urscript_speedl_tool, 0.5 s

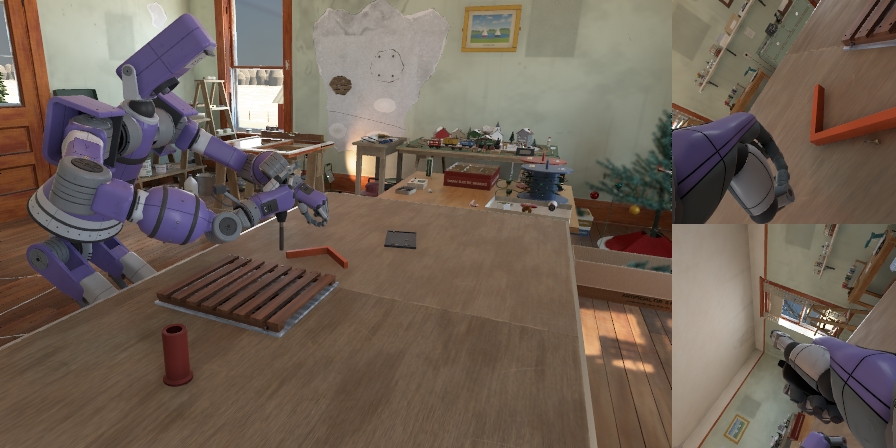R -123 230 1154, 11 -32 94, 98 -10 -15, 0, tips 66 95 79, 21 34 77, 5 29 64, -11 28 60. L -40 417 1338, 29 94 20, -83 14 54, 0, tips 18 -40 106, 19 -52 108, 7 -45 63, -10 -43 56. Base. Camera 1237, 1 29 96, 100 -2 0

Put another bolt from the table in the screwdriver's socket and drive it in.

speedl(in_tool([0.000, 0.000, 0.000, 0.00, 0.00, 0.00]), a=5) # right
rq_move(255) # right
set_thumb([0.000, 0.000, 0.000]) # right
set_index([0.000, 0.000, 0.000]) # right
set_middle([0.000, 0.000, 0.000]) # right
set_ring([0.000, 0.000, 0.000]) # right
speedl(in_tool([-0.032, 0.042, -0.012, 0.23, -0.36, 0.56]), a=5) # left
rq_move(255) # left
set_thumb([0.000, 0.000, 0.000]) # left
set_index([0.000, 0.000, 0.000]) # left
set_middle([0.000, 0.000, 0.000]) # left
set_ring([0.000, 0.000, 0.000]) # left
set_base([0.000, 0.000, 0.000])
